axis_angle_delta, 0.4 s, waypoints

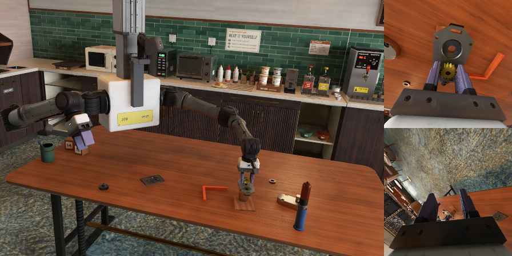R 527 -399 392, 55 15 -82, -79 -21 -57, 47. L 665 317 136, 1 1 -100, -59 -81 -1, 33. Base. Camera 1663 -708 867, -78 54 -33, 55 83 6

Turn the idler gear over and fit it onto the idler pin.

right position: 0.0 0.0 0.0
left position: 0.0 0.0 -0.3; rotation: -0.10 0.16 0.98 2.2; gripper: 0.0
base: 0.0 0.0 0.0
